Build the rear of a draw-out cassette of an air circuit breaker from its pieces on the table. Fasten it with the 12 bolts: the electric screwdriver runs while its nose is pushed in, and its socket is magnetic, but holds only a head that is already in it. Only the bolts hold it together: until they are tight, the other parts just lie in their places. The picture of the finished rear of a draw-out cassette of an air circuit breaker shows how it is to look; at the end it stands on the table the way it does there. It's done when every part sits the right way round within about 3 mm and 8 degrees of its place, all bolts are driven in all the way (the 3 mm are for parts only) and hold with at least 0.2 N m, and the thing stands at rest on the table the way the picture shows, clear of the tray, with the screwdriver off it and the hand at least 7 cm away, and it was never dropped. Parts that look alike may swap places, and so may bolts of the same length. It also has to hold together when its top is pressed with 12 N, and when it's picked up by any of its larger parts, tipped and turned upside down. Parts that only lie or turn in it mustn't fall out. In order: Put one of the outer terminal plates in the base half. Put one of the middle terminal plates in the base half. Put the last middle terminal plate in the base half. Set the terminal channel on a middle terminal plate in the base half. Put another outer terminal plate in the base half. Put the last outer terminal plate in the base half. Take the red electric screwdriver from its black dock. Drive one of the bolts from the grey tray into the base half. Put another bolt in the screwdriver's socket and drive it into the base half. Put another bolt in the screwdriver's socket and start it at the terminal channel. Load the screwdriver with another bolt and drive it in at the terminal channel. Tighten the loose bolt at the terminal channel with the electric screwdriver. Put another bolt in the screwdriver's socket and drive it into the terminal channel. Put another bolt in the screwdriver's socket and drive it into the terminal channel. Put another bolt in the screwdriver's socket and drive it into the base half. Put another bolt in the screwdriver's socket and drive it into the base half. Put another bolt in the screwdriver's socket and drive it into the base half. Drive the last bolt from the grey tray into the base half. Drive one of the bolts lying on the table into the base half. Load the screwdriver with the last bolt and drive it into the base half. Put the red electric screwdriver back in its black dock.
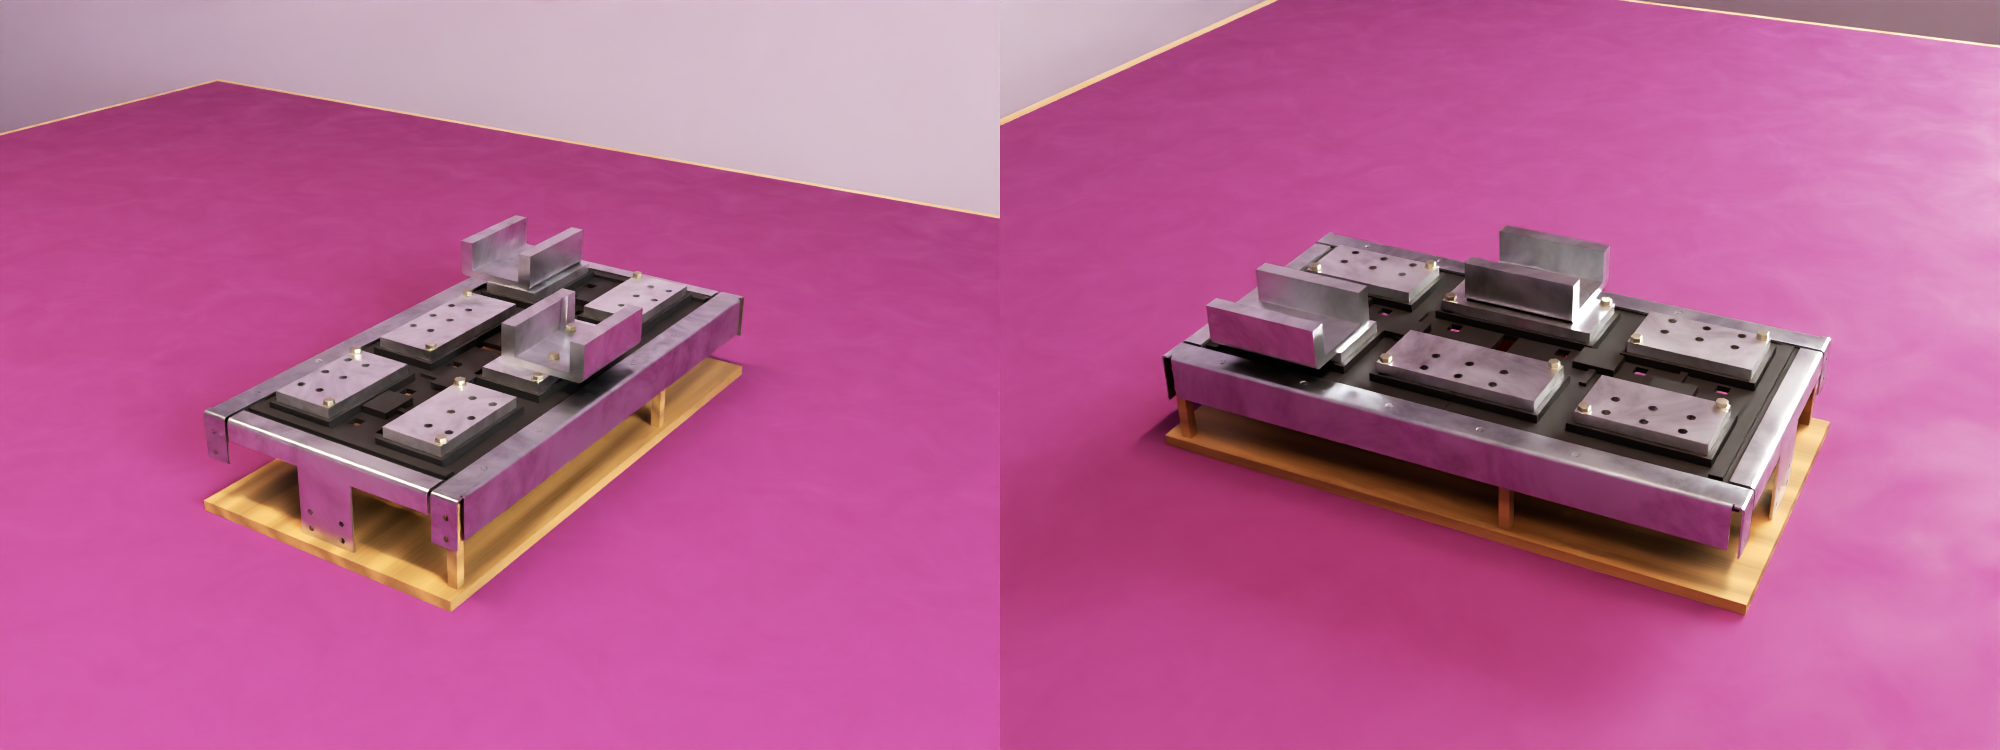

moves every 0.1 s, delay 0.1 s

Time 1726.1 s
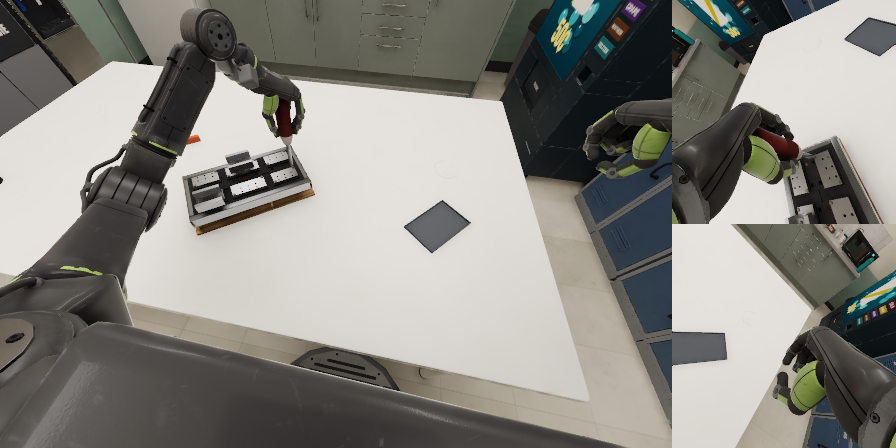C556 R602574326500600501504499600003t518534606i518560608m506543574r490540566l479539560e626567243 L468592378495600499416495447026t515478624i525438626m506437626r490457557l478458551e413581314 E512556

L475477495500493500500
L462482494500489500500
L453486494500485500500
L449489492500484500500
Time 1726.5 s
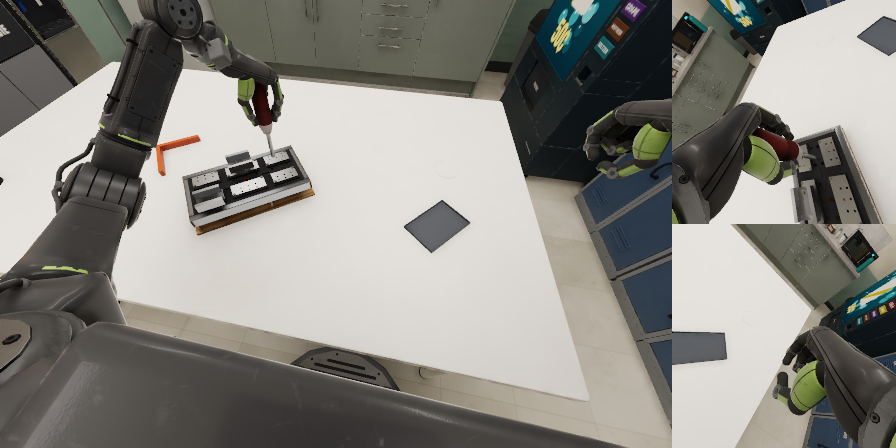C556 R602574326500600501504499600003t518534606i518560608m506543574r490540566l479539560e626567243 L456584376496600498423496436026t515479624i525438626m506437625r490457557l478458551e407577313 E512556

L447490492500484500500
L447492492500485500500t502483497
L447494493500486500500
L447495493500486500500
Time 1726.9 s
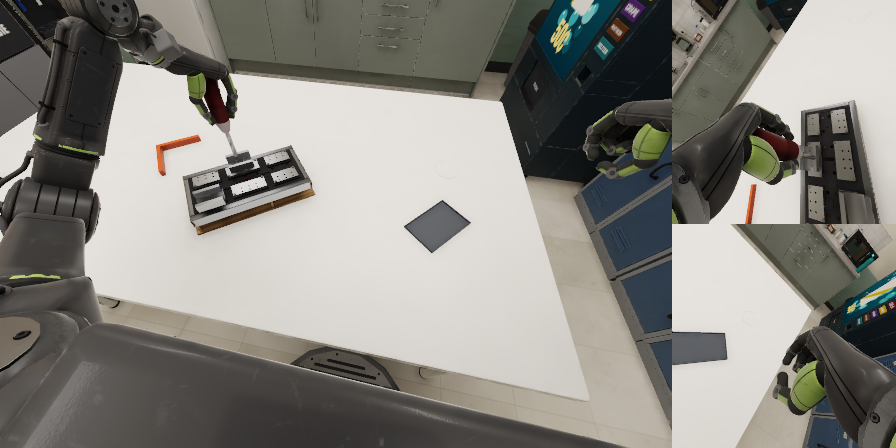C556 R602574326500600501504499600003t518534606i518560608m506543574r490540566l479539560e626568243 L436581374496600498438496422026t515479624i525438626m506437625r490457557l478458551e394576304 E512556

L448496493500486500500
L448496492500487500500t501483496
L449496491500487500500
L449495491500487501500
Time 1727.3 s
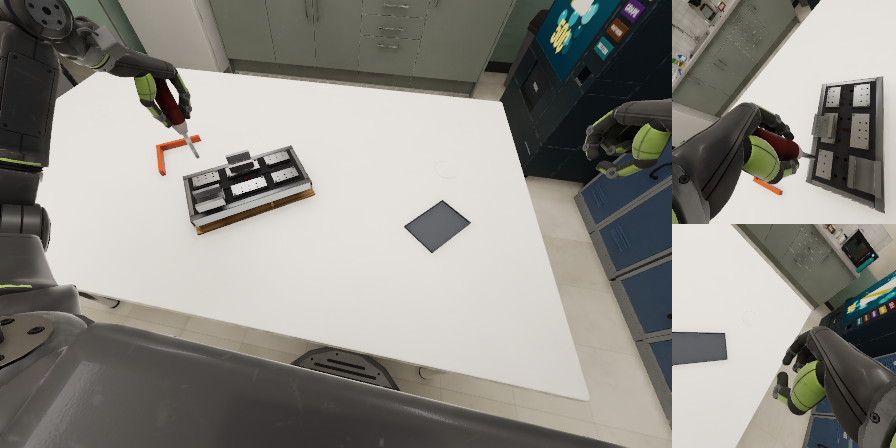C556 R602574326500600501504499600003t518534606i518560608m506543574r490540566l479539560e626568243 L411580371498600497457496410026t516479624i525438626m506437625r490457557l478458551e384574294 E512556

L448495492500487501500
L447495493501488501500
L447496492500488500500
L449496491500487500500
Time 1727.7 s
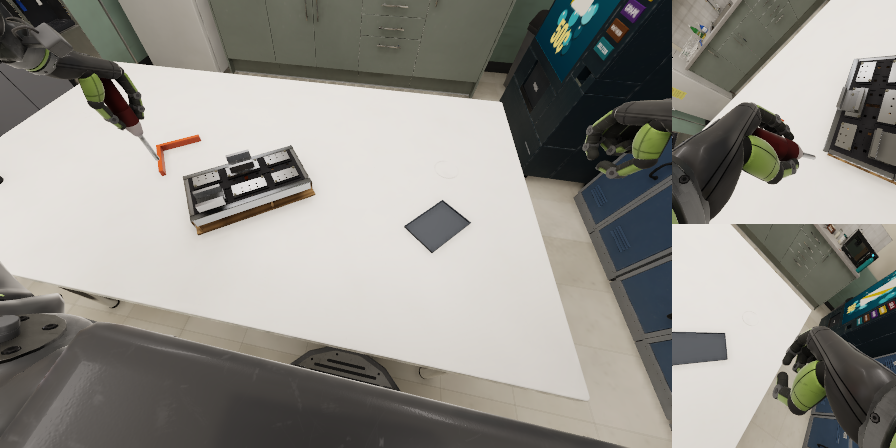C556 R602574326500600501504499600003t518534606i518560608m506543574r490540566l479539560e626568244 L388579368498600497475497403026t516479624i525438626m506437625r490457557l478458551e376569284 E512556

L450497492500486501500
L450497492500486501500
L450496491500486501500
L450494490500485501500
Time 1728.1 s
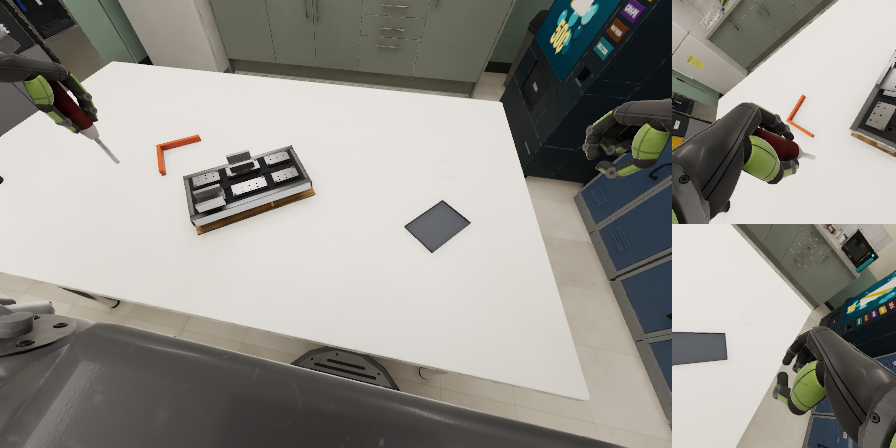C556 R602574326501600501504499600003t518534606i518560608m506543574r490540566l479539560e626568244 L365578365499600496496496400026t516479624i525438626m506437625r490457557l478458551e372565278 E512556

L450494490500484501500
L451496490500483501500
L456496491500485501500
L463496493500488501500
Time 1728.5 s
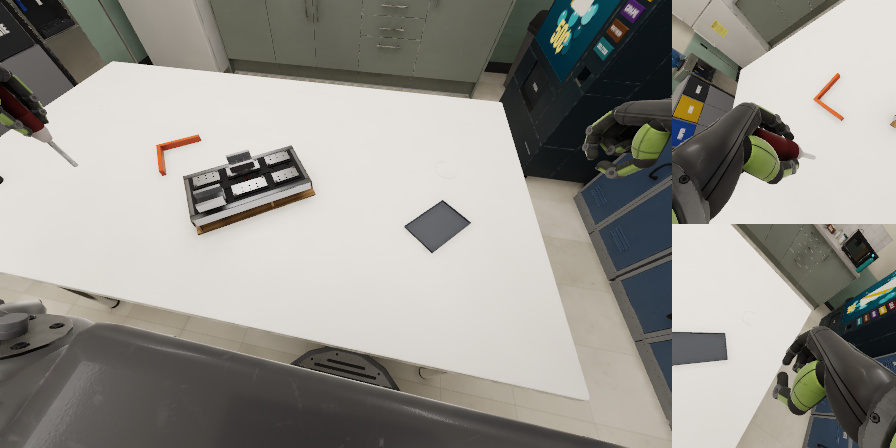C556 R602574327501600501504499600003t518534606i518560608m506543574r490540566l479539560e626568244 L346578362500600496517496402026t516478624i525438626m506437625r490457557l478458551e371561276 E512556

L476497496500493501500m500507497
L487498498500496501500
L494498499
L498497499
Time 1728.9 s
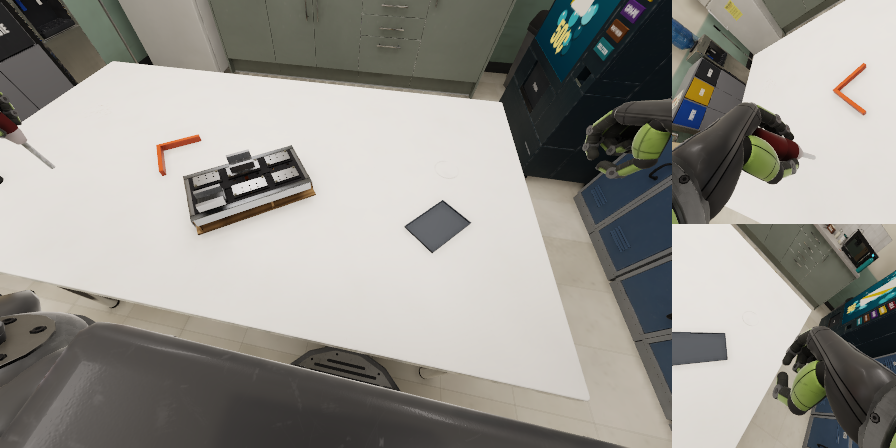C556 R602574327501600501504499600003t518534606i518560608m506543574r490540566l479539560e627568244 L334577360500600496529496404026t516478624i525438626m507437625r490457557l478458551e372559279 E512556

hold
hold
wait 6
Lt502483496
hold
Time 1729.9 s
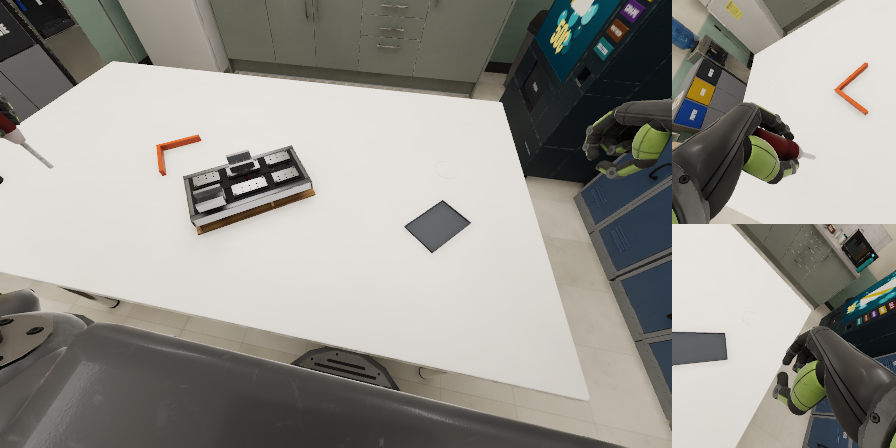C556 R602574326501600501504499600003t518534606i518560608m506543574r490540566l479539560e626568244 L333577361499600496529496404026t516478624i525438626m507437625r490457557l478458551e372559280 E512556

hold
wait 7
Lt501483496 B500502500
B500509500
B500518500
